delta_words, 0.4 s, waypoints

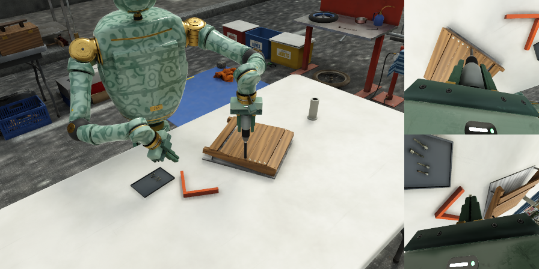R -153 809 1015, 51 83 23, 25 -40 88, 2. L 121 694 1030, 0 100 0, -99 0 11, 36. Base. Camera 893, -3 57 82, 100 6 0

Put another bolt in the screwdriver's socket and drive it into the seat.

R right 29 up 21 near 5 tipaway 30 cw 30 tipright 2 close 2 L left 1 down 6 tipaway 0 close 10
